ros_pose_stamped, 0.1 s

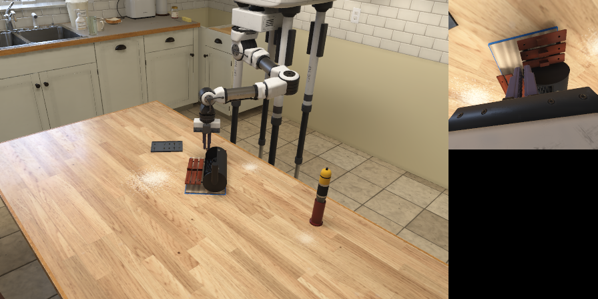R 651 211 89, 5 6 -100, -74 67 0, 6. Base. Camera 1571 1298 891, -60 -63 -50, -74 67 4
pose: {position: {x: 0.6506, y: 0.2114, z: 0.0886}, orientation: {x: -0.404, y: 0.914, z: 0.016, w: 0.032}}
gripper: {position: 0.0062}
base: {forward: 0.0000, left: 0.0000, turn_left: 0.000}

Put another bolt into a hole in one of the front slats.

pose: {position: {x: 0.6462, y: 0.2219, z: 0.0846}, orientation: {x: -0.399, y: 0.914, z: 0.028, w: 0.060}}
gripper: {position: 0.0039}
